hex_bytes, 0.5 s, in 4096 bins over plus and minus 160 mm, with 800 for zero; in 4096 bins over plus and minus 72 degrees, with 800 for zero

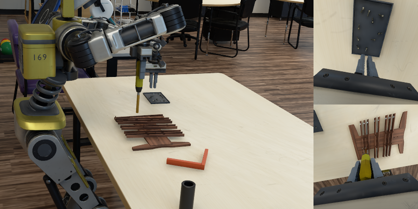R -31 505 1714, 0 100 -1, 37 -1 -93, 31. L 28 677 2115, 0 100 -1, -98 0 -20, 8. Base. Camera 1481, 2 34 94, 100 -7 0

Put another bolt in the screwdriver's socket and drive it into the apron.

800800800800800800CFD7E57F38207F77FB805EB0800800800
